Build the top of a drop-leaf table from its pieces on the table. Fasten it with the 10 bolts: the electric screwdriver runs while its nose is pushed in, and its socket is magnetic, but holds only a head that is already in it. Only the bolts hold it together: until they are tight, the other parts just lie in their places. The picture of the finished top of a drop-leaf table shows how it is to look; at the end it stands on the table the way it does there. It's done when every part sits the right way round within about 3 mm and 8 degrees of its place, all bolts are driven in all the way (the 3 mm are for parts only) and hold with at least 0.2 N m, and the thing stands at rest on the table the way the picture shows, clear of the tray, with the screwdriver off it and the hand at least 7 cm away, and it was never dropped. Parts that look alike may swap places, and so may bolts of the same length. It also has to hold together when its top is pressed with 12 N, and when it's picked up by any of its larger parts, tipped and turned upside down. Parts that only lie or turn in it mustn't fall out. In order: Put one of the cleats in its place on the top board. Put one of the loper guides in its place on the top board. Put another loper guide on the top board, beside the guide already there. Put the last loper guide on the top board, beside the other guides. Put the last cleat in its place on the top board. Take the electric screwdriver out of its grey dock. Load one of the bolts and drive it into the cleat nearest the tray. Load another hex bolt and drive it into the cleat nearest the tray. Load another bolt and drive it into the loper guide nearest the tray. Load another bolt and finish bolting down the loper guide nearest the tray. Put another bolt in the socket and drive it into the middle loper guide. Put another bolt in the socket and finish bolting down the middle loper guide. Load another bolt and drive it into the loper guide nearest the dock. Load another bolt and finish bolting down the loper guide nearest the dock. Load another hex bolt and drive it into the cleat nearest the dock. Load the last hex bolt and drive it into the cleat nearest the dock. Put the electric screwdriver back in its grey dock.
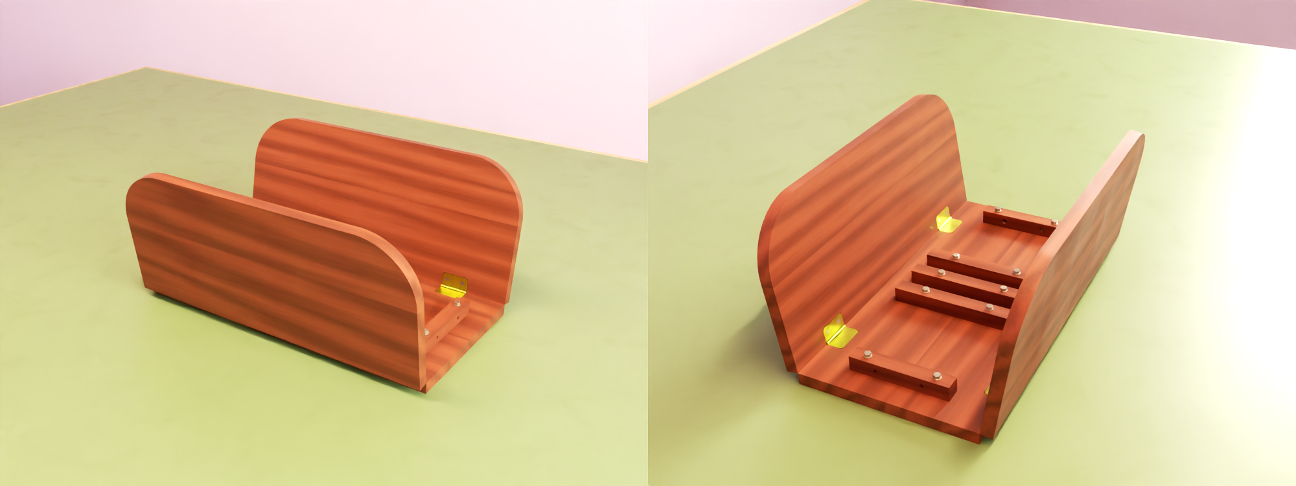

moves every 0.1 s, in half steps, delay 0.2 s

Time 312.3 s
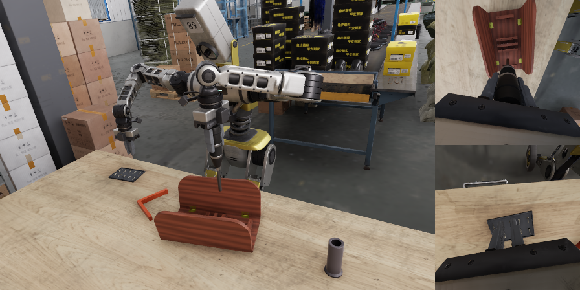C526 R379654569500600500592500461014e392571634 L486595446501600499558500582038e555559457

L444490538500494500500
L464494523
hold
hold
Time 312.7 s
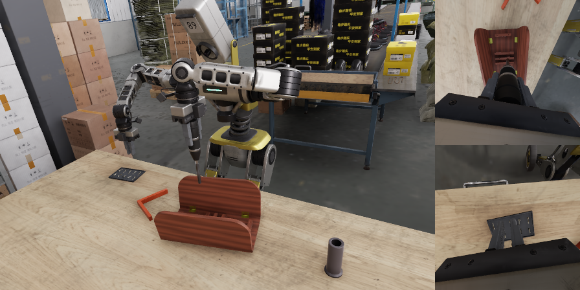C526 R379654569500600500592500461014e392571634 L471594456501600500552500585038e541555457

L500498500
hold
hold
L500496500500498500500
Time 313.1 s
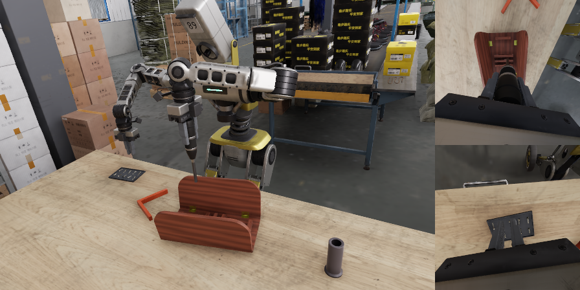C526 R379654569500600500592500461014e392571634 L469594457500600500552500585038e539555457

hold
hold
hold
hold
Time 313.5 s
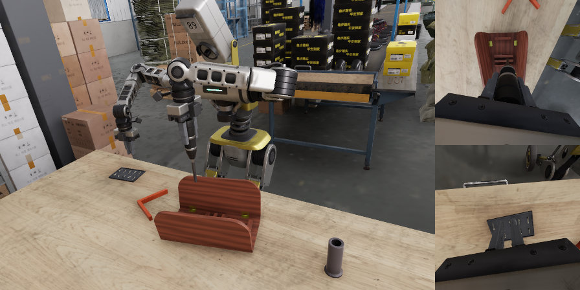C526 R379654569500600500592500461014e392571634 L469593457500600500551500586038e539555457

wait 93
R498506494
R492520480500504500500
R487534462500506500500
R482548449500508500500 L500498500
R481550447500508500500
R483540457500506500500
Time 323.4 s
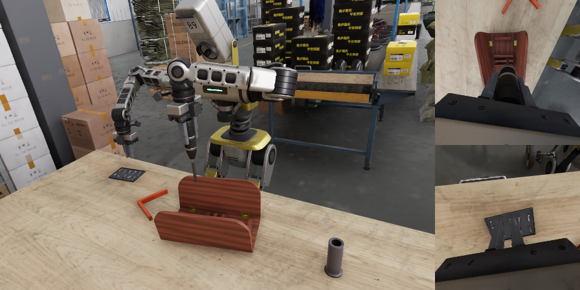C526 R377659564500600500591500459014e389575630 L469593457500600500551500586038e539555457

R488526470498506501500
R495512487
hold
hold
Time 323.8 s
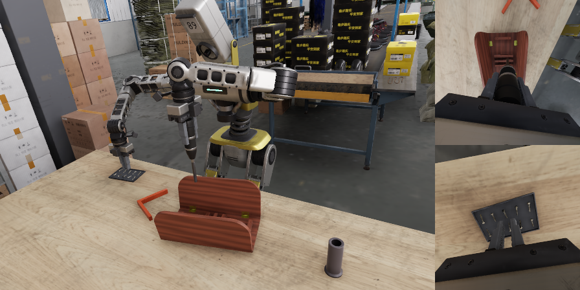C526 R374667555501600500589499454014e383583620 L469594457500600500551500586038e539555457

hold
hold
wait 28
R498504496
R497506493
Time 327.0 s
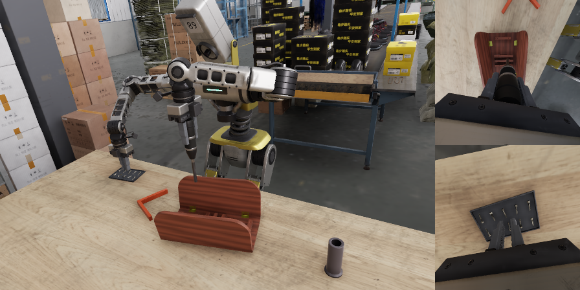C526 R374668555500600499589500454014e383584620 L469594457500600500551500586038e539555457

R497508493
R496508495
R498508494
R497508493
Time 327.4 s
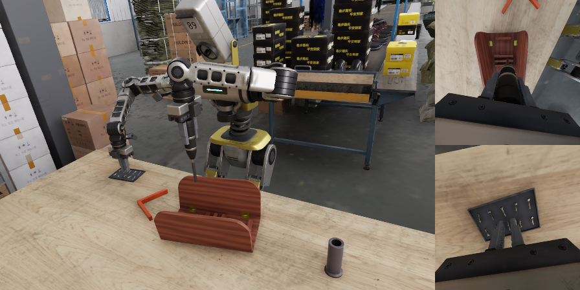C526 R373669553500600500589499454014e383585619 L469594457500600500551500586038e539555457

R497508493
R495508493
R496508495
R498508496
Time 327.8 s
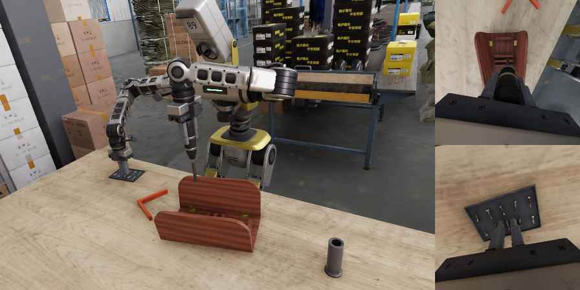C526 R372671552500600500589499454014e382586617 L469594457500600500551500586038e539555457

R499510498
R499512498
R499512498
R499510498
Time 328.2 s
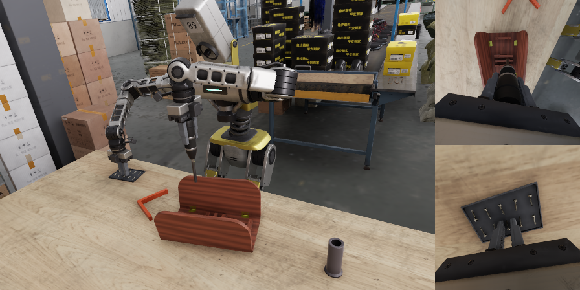C526 R372673551500600500589500454014e382587616 L469593457500600500551500586038e539555457

R499510498
R500500500
R500500500500500500500
hold
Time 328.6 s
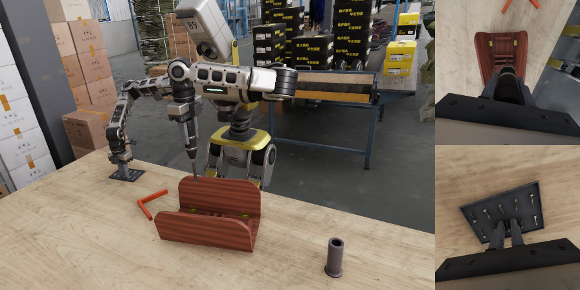C526 R372674551500600500589500454014e382588615 L469593457500600500551500586038e539555457

hold
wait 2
R500500500500500500486
hold
hold
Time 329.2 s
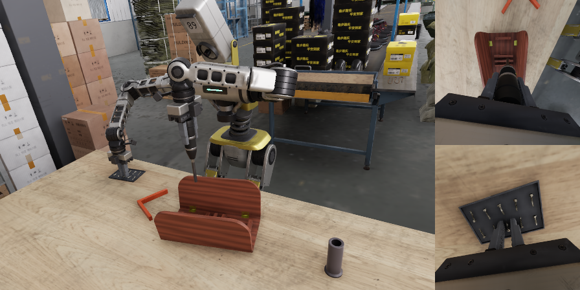C526 R372674551500600500589500454014e382588615 L469594457500600500551500586038e539555457

hold
hold
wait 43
R502494499 L494498502
R502472499 L476504510
